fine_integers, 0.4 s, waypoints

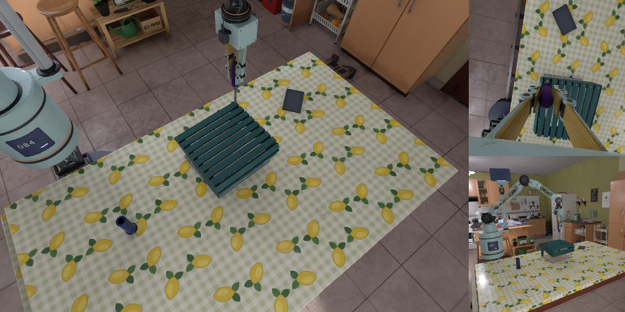R 451 789 337, 0 0 -100, 100 7 0, 30. Base. Camera 1076 345 1050, -41 29 -87, 57 82 0
45147,78932,33688,21424,22943,5,3029,0,0,0

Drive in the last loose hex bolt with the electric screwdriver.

45185,78910,33736,21467,22924,11,0,0,0,0
